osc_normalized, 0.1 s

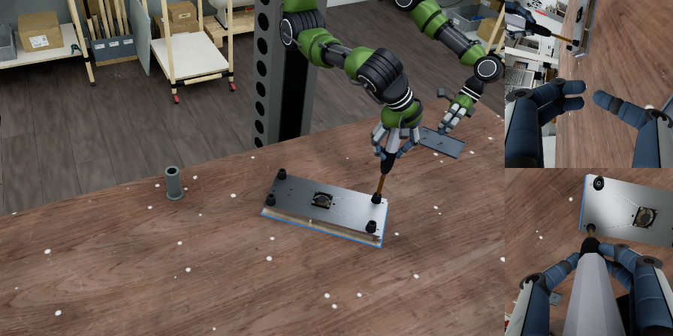R 601 -269 970, 2 1 -100, -64 -77 -2, 19, tips 0 -17 145, 12 20 146, -12 18 146. L 551 46 860, 19 -92 -34, -32 27 -91, 8, tips 0 13 129, 12 -12 130, -12 -12 131. Base. Camera 1071 -1044 1683, -59 44 -68, 59 81 2

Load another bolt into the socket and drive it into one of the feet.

[0.000, 0.000, 0.000, 0.000, 0.000, 0.000, 0.94, 0.000, 0.000, 0.000, 0.000, 0.000, 0.000, 0.000, 0.000, 0.000, -0.009, 0.026, -0.024, 0.093, -0.098, -0.128, 0.87, 0.000, 0.000, 0.000, 0.000, 0.000, 0.000, 0.000, 0.000, 0.000, 0.000, 0.000, 0.000]
